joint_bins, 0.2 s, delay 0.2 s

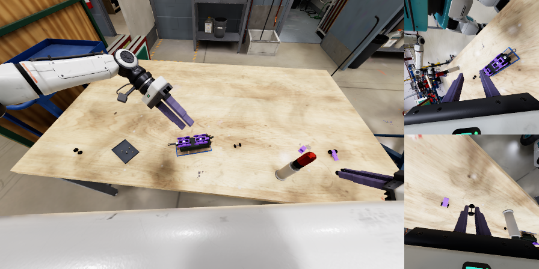R joints -30 29 59 102 74 -87 -58, 283 -553 76, 55 22 -80, -35 94 1, 19. L joints 88 33 -102 76 141 -72 -2, 452 46 195, -37 -64 -67, 34 58 -74, 49. Torso joints 387. Base. Head -2 56. Camera 141 -3 584, 56 -2 -83, -4 -100 0

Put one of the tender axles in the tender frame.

139 139 110 143 124 122 158 32 128 128 128 128 128 128 128 97 128 128 128 128 128 128
